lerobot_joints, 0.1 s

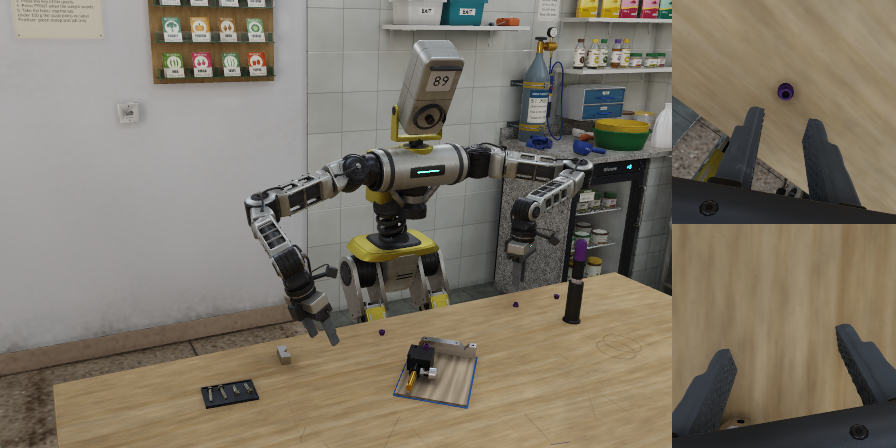R joints 34 76 -40 77 -77 81 -112, 405 -463 73, 6 39 -92, 96 23 16, 74. L joints 86 53 -102 127 -101 79 -75, 334 180 83, 0 0 -100, 50 -87 0, 30. Torso joints 375. Base. Camera 1655 -1025 779, -86 41 -30, 42 91 1
{"right_j1.pos": 33.6, "right_j2.pos": 75.8, "right_j3.pos": -39.8, "right_j4.pos": 77.4, "right_j5.pos": -76.9, "right_j6.pos": 81.1, "right_j7.pos": -111.9, "right_grip.pos": 67, "left_j1.pos": 85.8, "left_j2.pos": 53.1, "left_j3.pos": -102.3, "left_j4.pos": 127.0, "left_j5.pos": -101.4, "left_j6.pos": 79.1, "left_j7.pos": -74.7, "left_grip.pos": 27, "t1.pos": 374.9, "forward.pos": 0.0, "left.pos": 0.0, "turn_left.pos": 0.0}

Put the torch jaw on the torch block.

{"right_j1.pos": 29.6, "right_j2.pos": 78.1, "right_j3.pos": -38.9, "right_j4.pos": 67.9, "right_j5.pos": -68.6, "right_j6.pos": 82.3, "right_j7.pos": -115.8, "right_grip.pos": 67, "left_j1.pos": 85.8, "left_j2.pos": 53.1, "left_j3.pos": -102.3, "left_j4.pos": 126.9, "left_j5.pos": -101.5, "left_j6.pos": 79.2, "left_j7.pos": -74.7, "left_grip.pos": 28, "t1.pos": 374.9, "forward.pos": 0.0, "left.pos": -0.1, "turn_left.pos": 0.0}
